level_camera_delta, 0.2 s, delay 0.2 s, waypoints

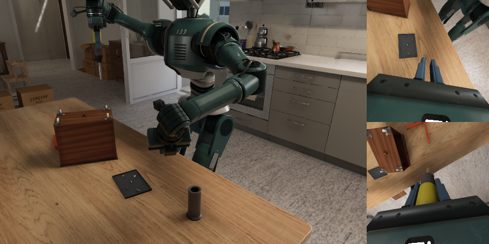R -383 145 1260, -1 100 0, -41 -1 91, 37. L -51 383 721, -14 73 67, 98 0 21, 12. Base. Camera 577, 0 38 93, 100 -1 0

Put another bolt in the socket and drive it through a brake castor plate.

R499499501501500499464 L499499501500500500500 B504515511
